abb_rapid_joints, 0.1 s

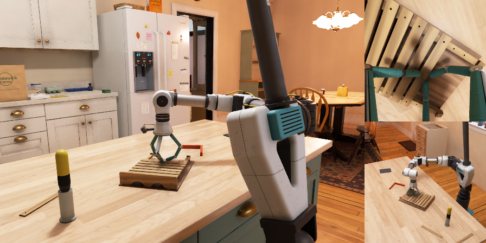R joints 102 37 -82 87 -93 96 -71, 633 -121 11, 0 0 -100, 51 -86 0, 21, tips 0 -18 167, 13 10 166, -13 9 166. Torso joints 161. Base. Camera -248 645 446, 69 -69 -20, -71 -70 -1
MoveAbsJ [101.9,37.0,-82.1,86.8,-93.4,95.9,-71.3], vmax, fine, tool0;
g_MoveTo 20.8;
Set_thumb [0.0,-18.5,166.7];
Set_index [13.1,9.6,166.1];
Set_middle [-12.5,9.5,166.1];
Set_torso [161.0];
Set_base [0.0,0.0,0.0];

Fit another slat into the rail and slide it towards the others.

g_MoveTo 6.0;
Set_thumb [0.0,-15.1,165.4];
Set_index [12.7,7.4,165.2];
Set_middle [-11.6,7.3,165.4];
Set_base [0.0,-0.1,0.0];
